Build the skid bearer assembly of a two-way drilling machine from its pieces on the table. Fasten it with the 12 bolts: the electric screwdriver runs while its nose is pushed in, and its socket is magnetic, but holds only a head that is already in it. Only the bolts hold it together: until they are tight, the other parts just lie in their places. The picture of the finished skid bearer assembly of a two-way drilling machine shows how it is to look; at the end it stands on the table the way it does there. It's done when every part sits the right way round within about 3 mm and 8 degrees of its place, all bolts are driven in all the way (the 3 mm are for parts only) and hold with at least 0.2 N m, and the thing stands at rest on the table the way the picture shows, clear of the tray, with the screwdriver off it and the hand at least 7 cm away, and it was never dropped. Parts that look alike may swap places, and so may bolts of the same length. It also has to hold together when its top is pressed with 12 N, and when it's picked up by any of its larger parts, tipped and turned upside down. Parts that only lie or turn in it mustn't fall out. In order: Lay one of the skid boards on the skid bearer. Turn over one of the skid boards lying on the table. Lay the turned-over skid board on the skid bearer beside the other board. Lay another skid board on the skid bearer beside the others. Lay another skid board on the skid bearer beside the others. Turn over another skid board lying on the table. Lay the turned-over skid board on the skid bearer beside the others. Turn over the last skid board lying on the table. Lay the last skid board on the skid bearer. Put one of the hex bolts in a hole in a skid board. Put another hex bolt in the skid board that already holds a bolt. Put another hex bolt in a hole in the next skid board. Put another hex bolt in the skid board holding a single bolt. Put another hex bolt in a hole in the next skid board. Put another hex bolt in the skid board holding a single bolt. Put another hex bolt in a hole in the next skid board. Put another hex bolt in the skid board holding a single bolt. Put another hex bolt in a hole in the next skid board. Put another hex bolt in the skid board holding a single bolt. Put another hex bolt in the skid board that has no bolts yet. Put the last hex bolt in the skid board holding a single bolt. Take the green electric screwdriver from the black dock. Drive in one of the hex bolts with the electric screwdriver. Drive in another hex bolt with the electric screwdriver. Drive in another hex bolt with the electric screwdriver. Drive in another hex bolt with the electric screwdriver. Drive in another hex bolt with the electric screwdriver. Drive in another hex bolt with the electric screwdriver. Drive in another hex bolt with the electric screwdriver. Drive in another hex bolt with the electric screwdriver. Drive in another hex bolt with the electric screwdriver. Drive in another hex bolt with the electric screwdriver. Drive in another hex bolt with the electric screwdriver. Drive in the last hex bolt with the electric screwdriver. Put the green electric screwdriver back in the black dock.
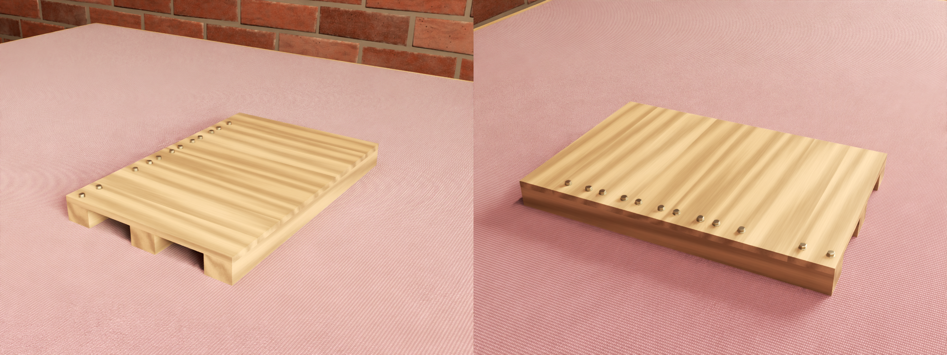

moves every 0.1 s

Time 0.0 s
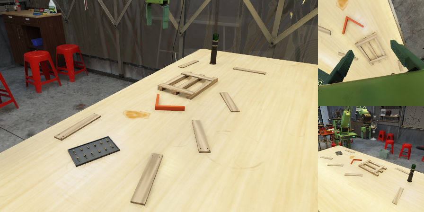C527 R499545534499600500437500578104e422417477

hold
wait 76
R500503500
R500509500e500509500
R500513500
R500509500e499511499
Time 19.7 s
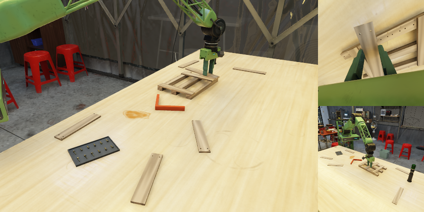C527 R566611554498600499428498431038e481486503

R487494535501487500500
R490495529501489499500
R493496521501492499500
R495497514500495500500
hold
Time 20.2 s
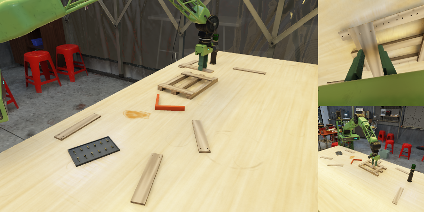C527 R561609566499600500439499420038e477487511

R499500502500499500500
R500499499
hold
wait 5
R500501500
R500507500
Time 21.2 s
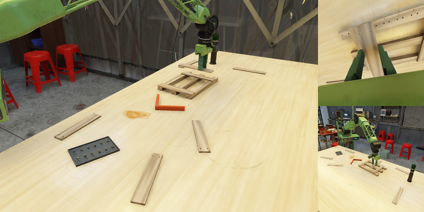C527 R561608566499600500440499420038e477487511

R499515499
R498521498501500499500
R498521498
R498518499
R499515500
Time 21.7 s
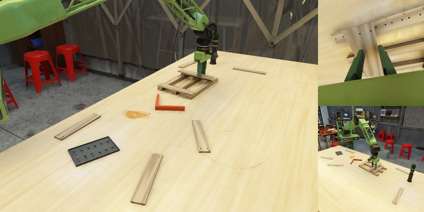C527 R560618566500600501440500420038e478491512

R500508500
hold
hold
hold
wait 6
R500502500500499501500
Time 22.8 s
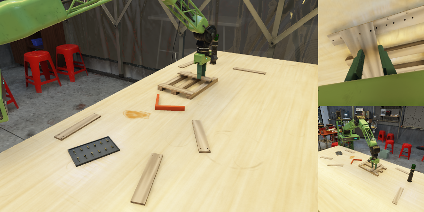C527 R560620566500600501440500420038e479493512

R500504500
R500505500
R499503500
R499503500
R500504500
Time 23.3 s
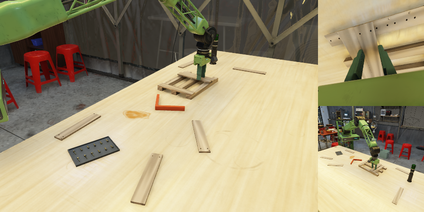C527 R560622566499600501440500420038e479494512

R500504500
R500504500
hold
hold
R500500500
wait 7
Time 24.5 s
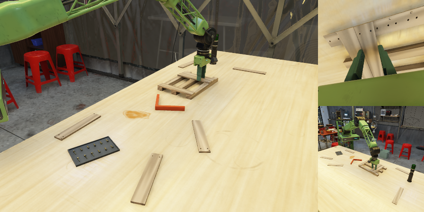C527 R560623566499600501440500420038e479495512

R501500501
hold
R501501501
hold
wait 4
R501500502
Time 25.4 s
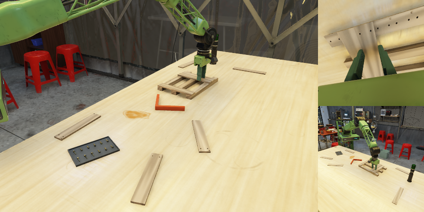C527 R561623566499600501440500420037e479496512

hold
hold
hold
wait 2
R501501502500500500515
R501500502500500500508
